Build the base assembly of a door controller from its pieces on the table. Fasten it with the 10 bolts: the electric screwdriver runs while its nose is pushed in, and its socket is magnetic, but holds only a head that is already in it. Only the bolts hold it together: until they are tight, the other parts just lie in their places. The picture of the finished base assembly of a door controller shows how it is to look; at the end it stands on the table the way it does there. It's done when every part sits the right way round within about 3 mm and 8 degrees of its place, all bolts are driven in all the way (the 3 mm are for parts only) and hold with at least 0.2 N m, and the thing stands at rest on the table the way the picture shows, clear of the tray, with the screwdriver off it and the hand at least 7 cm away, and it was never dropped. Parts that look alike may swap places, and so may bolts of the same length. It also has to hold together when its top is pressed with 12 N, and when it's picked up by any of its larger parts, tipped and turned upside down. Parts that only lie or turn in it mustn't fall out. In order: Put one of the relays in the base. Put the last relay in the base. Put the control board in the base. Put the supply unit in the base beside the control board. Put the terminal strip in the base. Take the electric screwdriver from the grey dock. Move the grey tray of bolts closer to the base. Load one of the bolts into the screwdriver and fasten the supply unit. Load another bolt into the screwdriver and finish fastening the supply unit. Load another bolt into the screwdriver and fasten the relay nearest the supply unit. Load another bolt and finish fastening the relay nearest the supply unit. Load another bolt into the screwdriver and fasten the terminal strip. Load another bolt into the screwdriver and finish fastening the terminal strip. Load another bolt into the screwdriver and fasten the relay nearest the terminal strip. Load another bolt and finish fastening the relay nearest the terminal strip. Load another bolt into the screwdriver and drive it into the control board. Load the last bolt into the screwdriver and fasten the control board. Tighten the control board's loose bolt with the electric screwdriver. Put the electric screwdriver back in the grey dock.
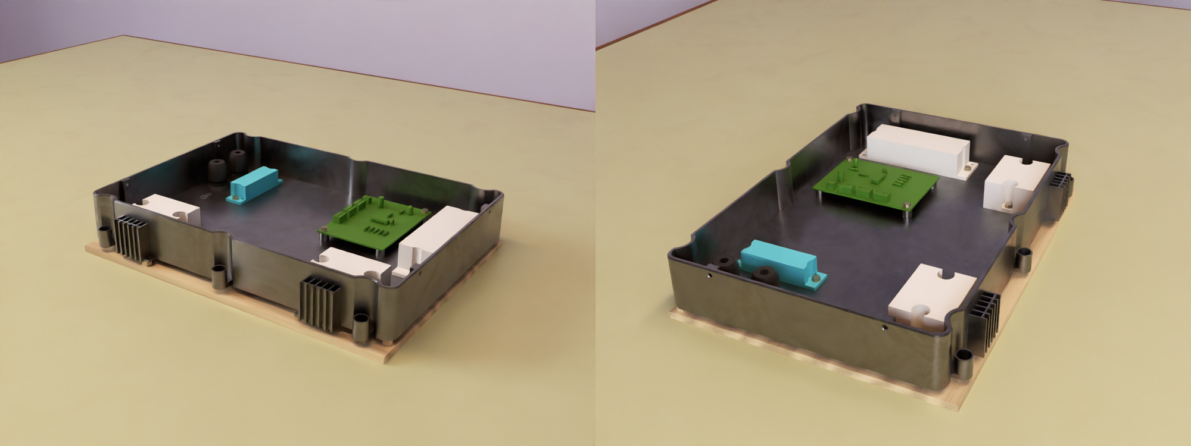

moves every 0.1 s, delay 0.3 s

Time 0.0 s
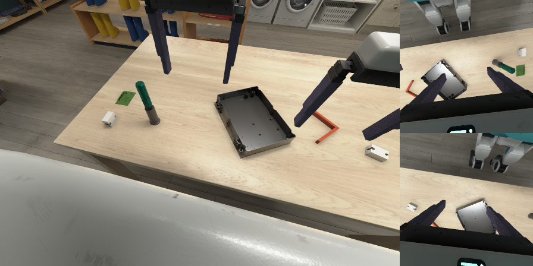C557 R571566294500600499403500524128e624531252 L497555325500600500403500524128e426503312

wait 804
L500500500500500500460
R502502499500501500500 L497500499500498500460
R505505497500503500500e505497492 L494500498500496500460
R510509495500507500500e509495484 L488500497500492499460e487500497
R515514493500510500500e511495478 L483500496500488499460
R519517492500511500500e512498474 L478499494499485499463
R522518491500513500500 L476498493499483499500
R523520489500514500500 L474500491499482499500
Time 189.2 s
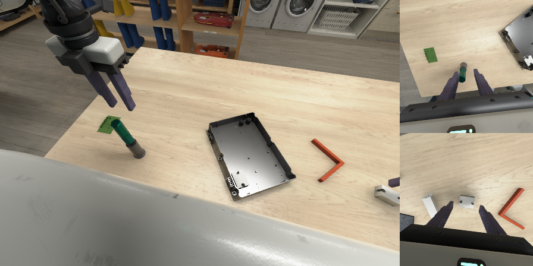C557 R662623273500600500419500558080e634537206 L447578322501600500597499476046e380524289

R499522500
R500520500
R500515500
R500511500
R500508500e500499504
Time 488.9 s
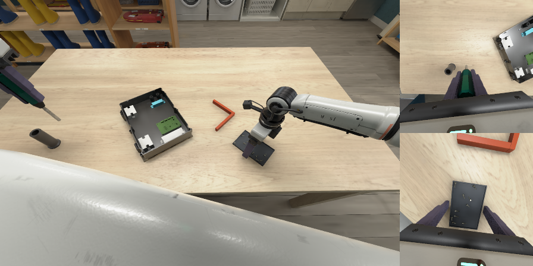C557 R556641323500600500569500573107e605548271 L368587337500600501598500518029e366531263

R501480500500497500460 L542496508
R500483500499494500460 L548496511
R500489501499490500500 L552495512
R501496502500487500500 L553494511500500499500
R502499502500485500460 L552494511
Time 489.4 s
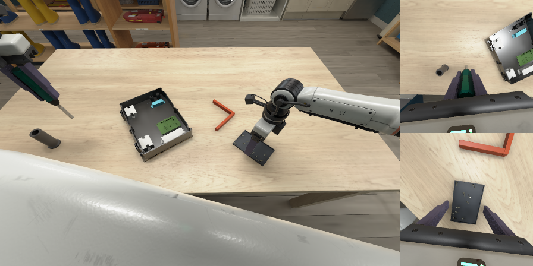C557 R556632323500600500566500575107e606543271 L385586341500600501598500518029e368531270

R503501502500483500460 L551494512
R503502503500483500460 L551495512
R503502503500484501460 L552495510e521494529
R502502502500484501460e500497501 L552495510
R502502502500483500478 L551495511
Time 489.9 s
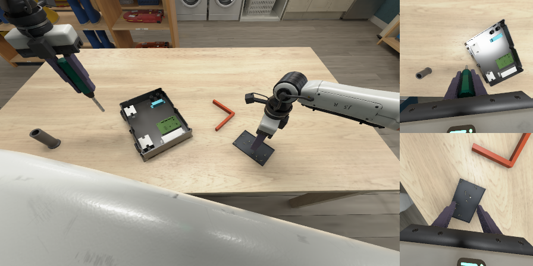C557 R557630324500600500543500590065e606543271 L414583347501600500598499518029e376530285

R500502501500483500500 L550496511500500499500
R500504500500484500500 L550496511
R501504500500484500500 L551495511
R501504500500483500500 L551495512
R500503500500485500500 L551495512
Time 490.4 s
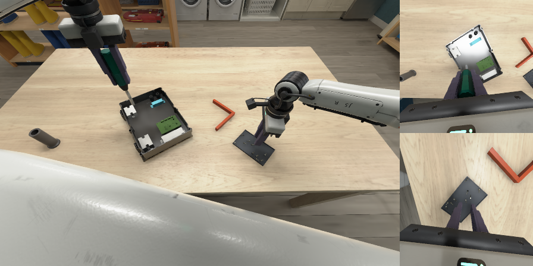C557 R557631325500600500513500599011e606542271 L442581353501600500598499518029e392527302

R500503501500487500500 L551494511
R500502501500491500500 L550494510
R500501500500495500500 L550495509501500499500
R500500500500497500500 L550497509
L548498510
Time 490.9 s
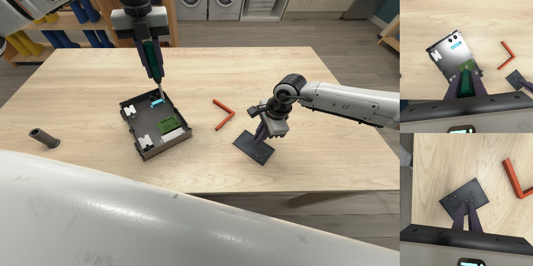C557 R558633325500600499485501599011e605542272 L471579359501600500598499518029e414525314

L540500509
L531501507
L519502505
L509503503
hold
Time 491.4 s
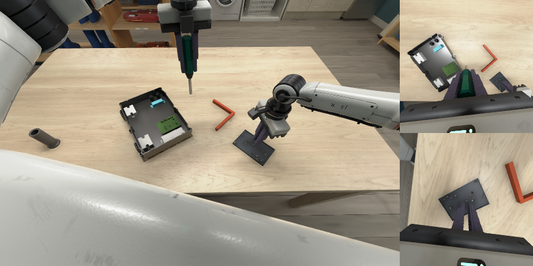C557 R557633325500600499481501598011e605542272 L495578364501600500598499518029e437523319

L500500500
hold
hold
hold
hold
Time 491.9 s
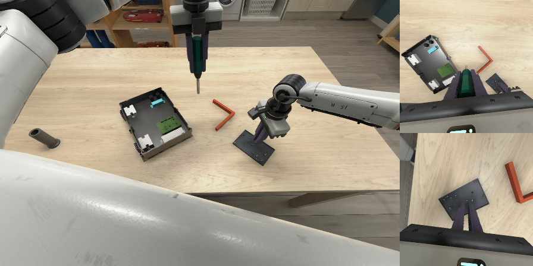C557 R558633325500600499481501598011e605542272 L499579365502600500598498518029e439524319

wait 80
R500501499
R500504499500501500500
R500507500
R501510500500501500500
R501511499500501500500
R500511499500501501500
R499508500
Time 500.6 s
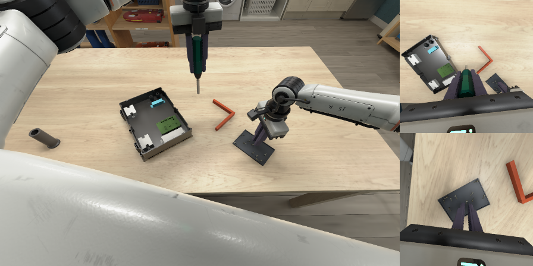C557 R558636325500600499482501598011e605544272 L499579365502600500598498518029e439524319

R500505501
hold
hold
R500501499500500500496
hold
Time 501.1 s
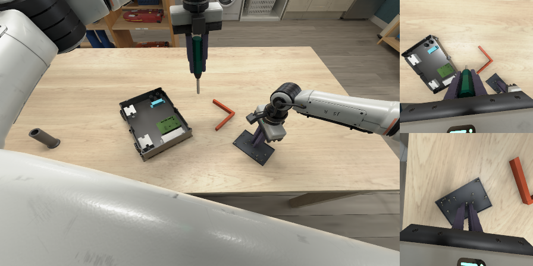C557 R558640325499600499483501599011e604546272 L499579365502600500598498518029e439524319

hold
R500501499500500500497
R500501500500500500497
hold
R500501499
hold
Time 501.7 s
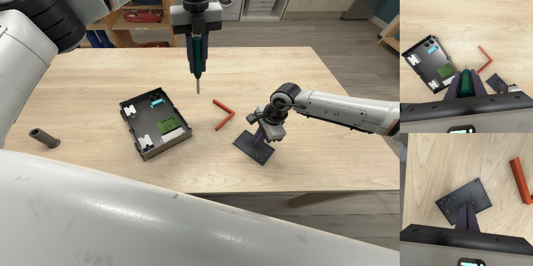C557 R558640325499600500483500599001e605546272 L499579365502600500598498518029e439524319

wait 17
R500498500
R500494500
R497489502501501502500
R494486504502502504500
R489486507503504507500
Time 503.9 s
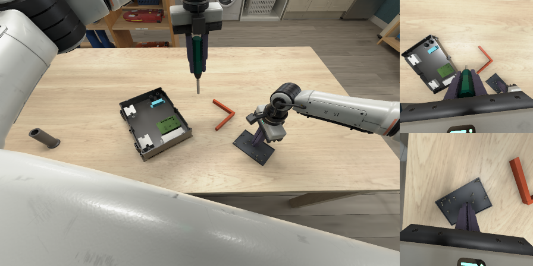C557 R558639325499600499483501599002e605545272 L499579365502600500598498518029e439524319

R484487511504506510500
R480491513505507513500
R478493515506507514500
R477494515507507515500
R477494516507507515500
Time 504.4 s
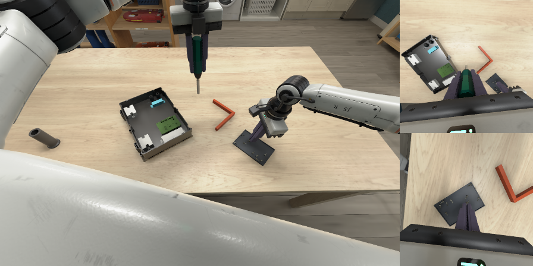C557 R552632329487599505491494599002e608545269 L499579365502600500598498518029e439524319

R478493516506508516500
R478493516505508516500
R478493516505507516500
R478493516504506516500
R478492516504506517500
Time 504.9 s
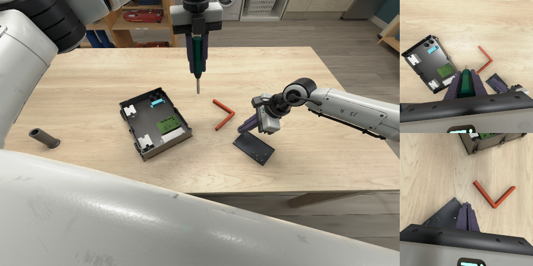C557 R540628337461590520509482598002e610551265 L499579365502600500598498518029e439524319

R478492515504506517500
R478492515504506516500
R478491515504506516500
R478490515503506517500
R478490514503505518500
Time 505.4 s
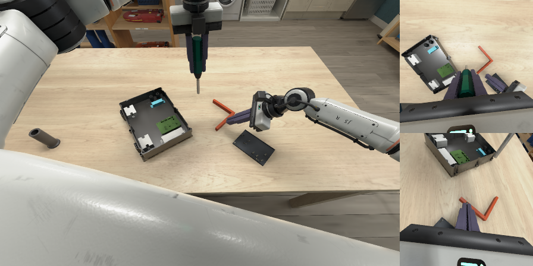C557 R528624346439572532526481595002e608560263 L499579365502600500598498518029e439524319

R478491514503504517500
R480491514502504517500
R480490514502504518500
R480490514502504518500
R481491513501503516500
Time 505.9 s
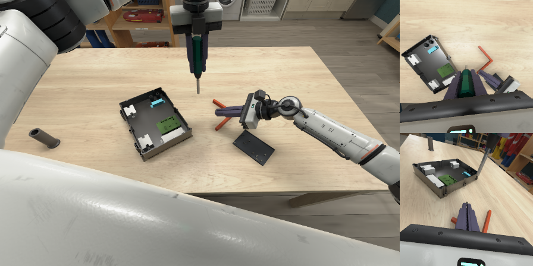C557 R516619354422548541540487591002e601574261 L499579365502600500598498518029e439524319

R484493511501503514500
R489495508501502510500
R493496505501502506500
R497497503501501503500
hold
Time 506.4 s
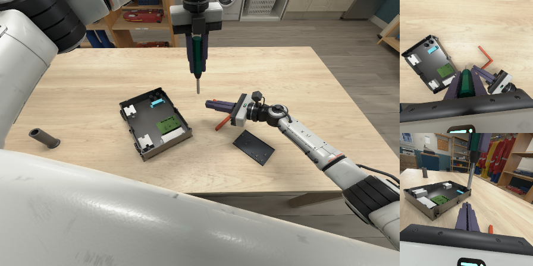C557 R506614361414522547547499588002e587585260 L499579365502600500598498518029e439524319

hold
R499500499
hold
hold
hold
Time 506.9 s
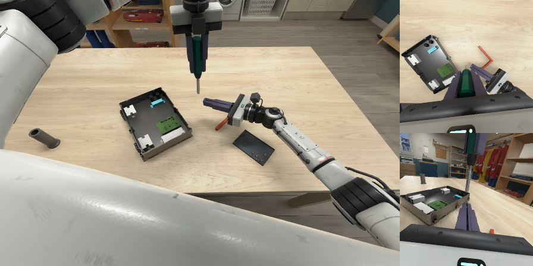C557 R505613363414518548549500587002e586585260 L499579365502600500598498518029e439524319

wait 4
L502498499
L505497498
L508496496
L511496494
L512497494
L511499495
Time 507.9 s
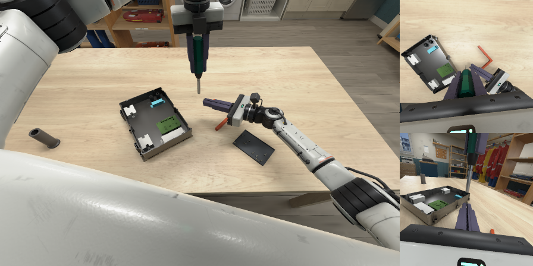C557 R505613362414518548549500587002e586585260 L501579364502600500598498518029e441523319

L508501496
R500500500 L504502498
L501501499
hold
hold
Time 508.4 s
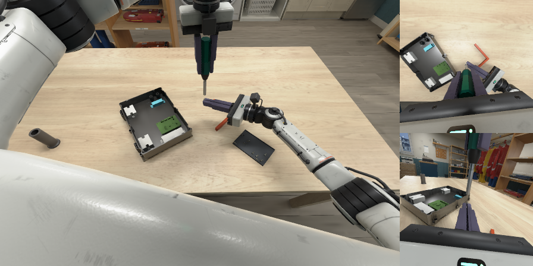C557 R505613362414518548549500587002e586585260 L506579362502600500598498518029e444523319

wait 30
L500500500500499500500
L499503501500496500500
L499506502500493500500
L499508502500490500500
L499509502500490500500
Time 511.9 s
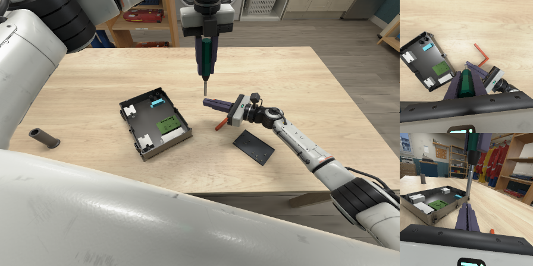C557 R505614362414518548549500587002e586585260 L506580362502600500598498521029e444524319

L499508502500494501500
R500499500 L499506501
L500503500
L500501500501502500500
L500501500500504500500
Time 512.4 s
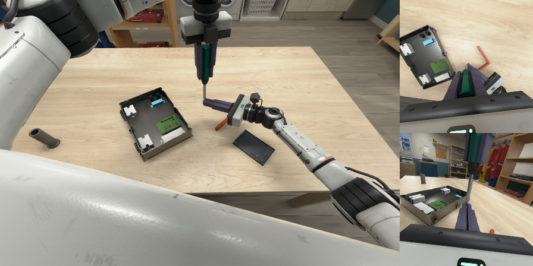C557 R505613362414518548549500587002e586585260 L505585363501600500594499533029e444526319

L500501500500506500500
L500501499500506500500
L500500498500506500500
L500500499500507500500
L501500499500507500500
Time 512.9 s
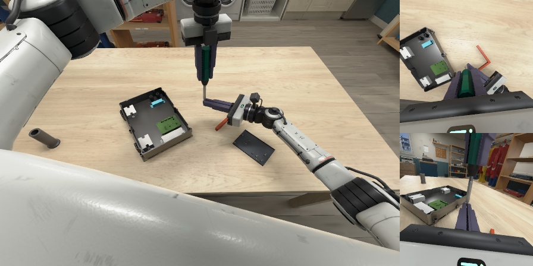C557 R505614362414519548549500587002e586585260 L506585363501600501597499526029e444526319

L500500500500506500500
L500501500500506500500
L500501499500506500500
L500501499500506500500
L500500499499506500500
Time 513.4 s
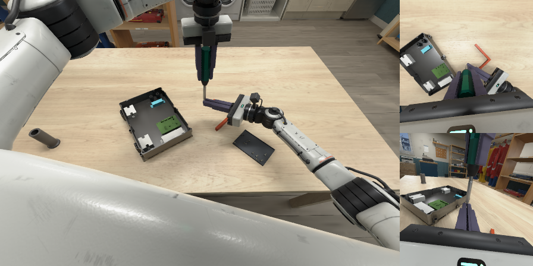C557 R505614362414519548549500587002e586585260 L506585363501600501599499513029e444526319

L499500500499506500500
L500500499500506500500
L500500499500506500500
L500501500499506500500
L500501500499506500500
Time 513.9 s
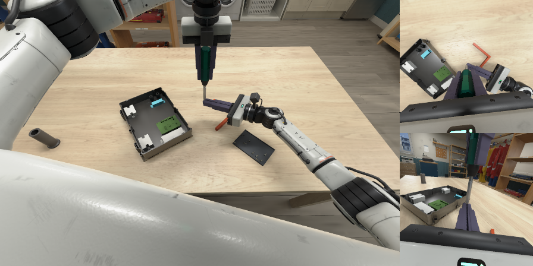C557 R505614362414519548548500587001e586585260 L506585363501600501600499502029e443526319

L500501499500506500500
L500500499500504500500
L499500500499499500500
L499501500499497500500
L500501499500498500500
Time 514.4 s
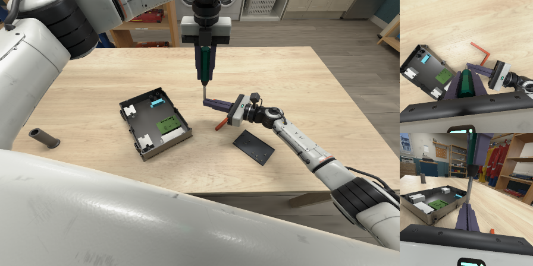C557 R505614362414519548548500587002e586585261 L506585363502600501600498491029e443527319

hold
hold
hold
hold
hold
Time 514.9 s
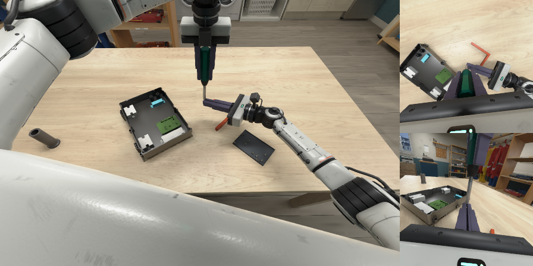C557 R505614362414519548548500587002e586585261 L506585363502600501600498494029e443527319

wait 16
L500500500499503500500
L499500500499505500500
L499500499500506500500
L499501499500506500500
L500501499500505501500
L501501500499505501500
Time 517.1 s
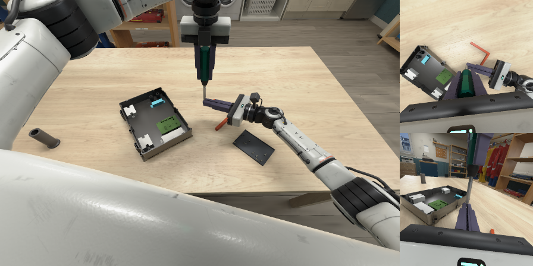C557 R505614362414519548548500588002e586585260 L505585363502600501599498488029e443527319

L501500500499506501500
L500500499500506500500
L500501499500506500500
L499501500499506500500
L500501500499506500500
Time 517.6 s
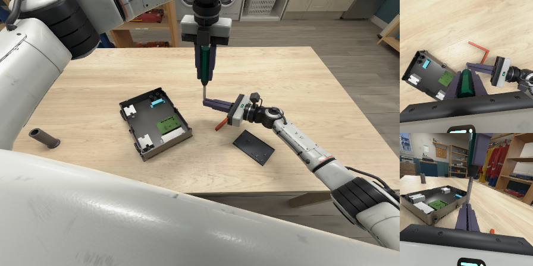C557 R505614362414519548548500587002e586585260 L506585362501600501597499478029e443527319

L500499499500506500500
L500499499500505500500
L500499500500505500500
L500500500499506500500
L500500500499506500500
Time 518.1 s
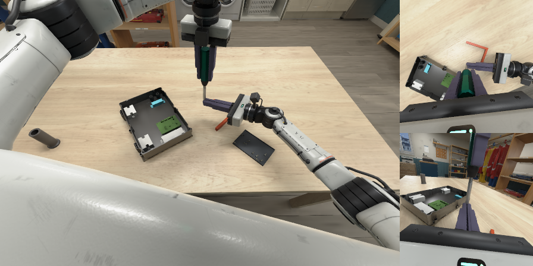C557 R505613362414518548548499588001e586585261 L506585362502600501594499467029e443527319

L500499499500506500500
L499499499500506500500
L499499500500506500500
L500500500500504501500
L500500500500500501500
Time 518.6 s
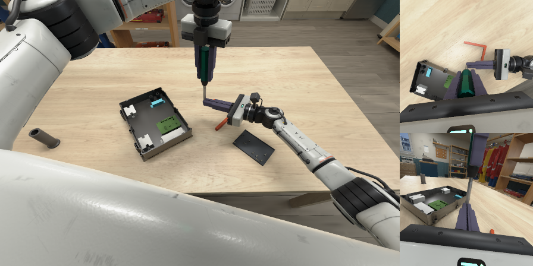C557 R505613362414518548548500587001e586585260 L506586362502600500590498456029e443527319

L500500500500497500500
L499499500500497500500
hold
hold
hold
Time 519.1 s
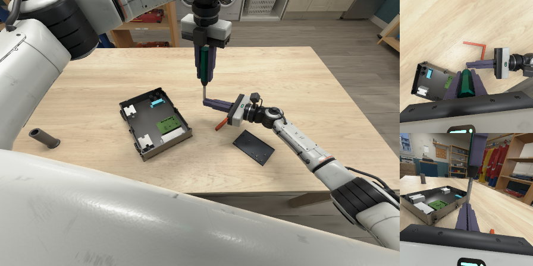C557 R505613362414518548548500587001e586585260 L506586362502600500590498456029e443527319

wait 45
R500500500500500500515
R500500500500500500510
hold
hold
hold
hold
hold
hold
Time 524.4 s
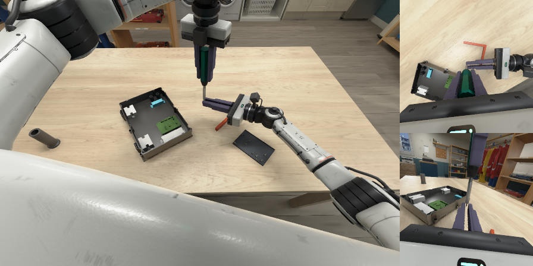C557 R505613363414518548548500587011e586585261 L505586362502600500590499456029e443527319

hold
R501500499
R503500498 L500498500
R506499496500500499500 L499496498
R510499493500500498503 L497494496
R515501489501499494500 L490494491
R518504486501498490500 L482496485
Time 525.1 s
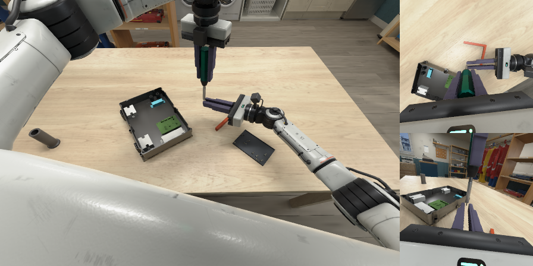C557 R506613362414519548548499587011e587585260 L505585362502600500590499456029e443527319

R518506484501497487500e527480496 L473501478499500500500
R518508483501496484503 L467507472
R519508483501495482495 L464511469
R519509483501495482500 L462511467
R518509483501495483500 L462510466
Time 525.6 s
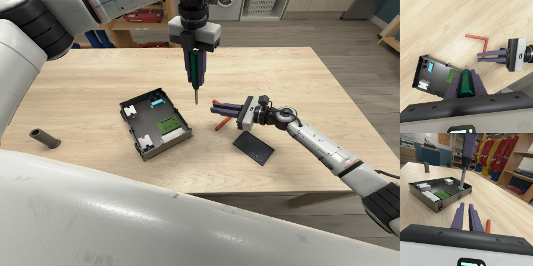C557 R515617354418535545544488589014e601578256 L494586353502600501590499456029e426528318

R518508482500494483505 L463509466
R518508482500493482500 L464510467
R519508482500493482500 L465511468
R519508482499493483500 L470512473
R519509483499492483500 L476512479
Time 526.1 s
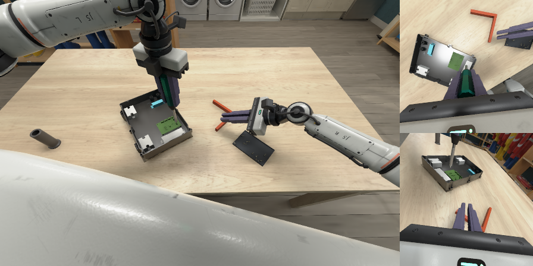C557 R525622344430561538528474593009e612565257 L474592335502600501590498456029e402532309

R519509483498491483500 L484510486
R520507482498491483500 L492507493
R521507482498491484500 L498504498
R521508482497491484500
R520508482496491484500 L500499500
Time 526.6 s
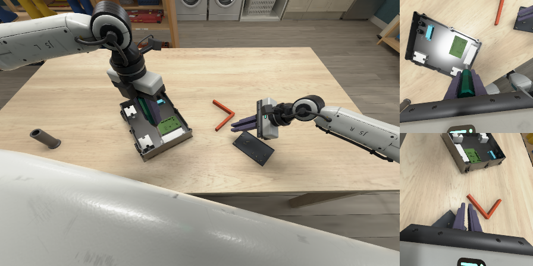C557 R536626335448581528504470595009e616555258 L462598325502600500590498456029e390535300

R519507482496490485500
R520507482496490485500
R520507481495490485500
R520506481495489485500
R520506481494489486500
